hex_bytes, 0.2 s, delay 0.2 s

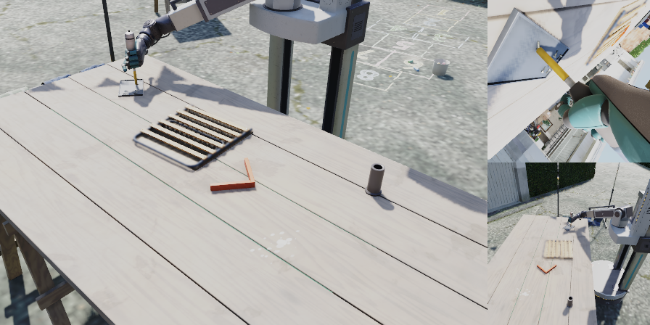R -485 746 1785, -85 14 -51, 53 31 -79, 0, tips 36 65 101, 19 31 73, 5 29 74, -9 26 69, -21 27 69. Base. Camera 853, 1 56 83, 100 -1 0

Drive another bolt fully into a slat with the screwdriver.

7F282B81166A76F7C6FFF800800800800800800800800800800800800800800800800800800
